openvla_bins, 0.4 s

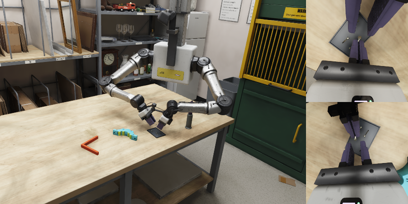R -6 136 1642, 57 81 10, -35 35 -87, 20. L 48 165 1634, -43 76 48, 35 -35 87, 2. Base. Camera 834, 7 -92 -39

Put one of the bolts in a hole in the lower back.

132 131 129 128 128 128 32 128 128 128 128 128 128 1 128 128 128
